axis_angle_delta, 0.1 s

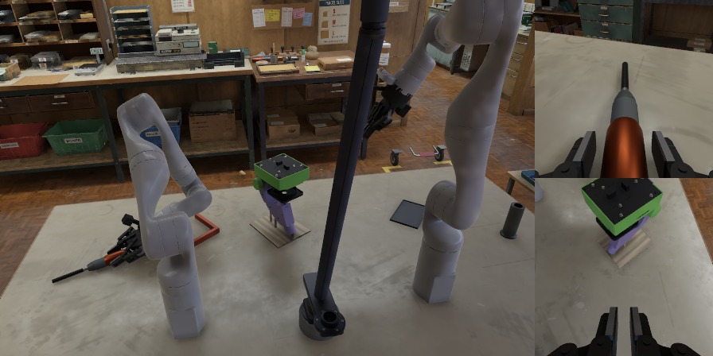R 356 -231 361, 9 52 -85, 98 -18 0, 11. L 332 552 26, -31 86 -40, 94 35 0, 50. Camera -644 199 813, 86 -11 -50, -14 -99 -3

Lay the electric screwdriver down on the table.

right position: 0.0 0.0 0.0
left position: 0.1 -0.2 0.9; gripper: 6.0
